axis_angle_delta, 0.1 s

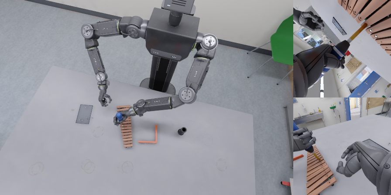R 450 -301 100, 30 71 -64, 88 -46 -10, 4, tips 15 28 91, 15 51 92, 5 36 62, -8 34 56, -18 33 50. L 581 -183 145, 97 -19 -16, 23 95 22, 0, tips 14 -48 100, 18 -59 104, 4 -34 103, -10 -49 102, -23 -47 90. Base. Camera 770 12 1137, -40 -6 -92, -26 96 5

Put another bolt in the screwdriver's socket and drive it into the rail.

right position: 0.0 0.0 0.0; gripper: 0.3; thumb: 0.0 0.0 0.0; index: 0.0 0.0 0.0; middle: 0.0 0.0 0.0; ring: 0.0 0.0 0.0; little: 0.0 0.0 0.0
left position: 0.0 -0.1 0.1; rotation: 0.12 -0.57 -0.82 0.5; thumb: -0.1 -1.1 -0.6; index: 0.0 0.3 0.0; middle: 0.0 0.4 -0.3; little: 0.1 0.0 0.0
base: 0.0 0.0 0.0
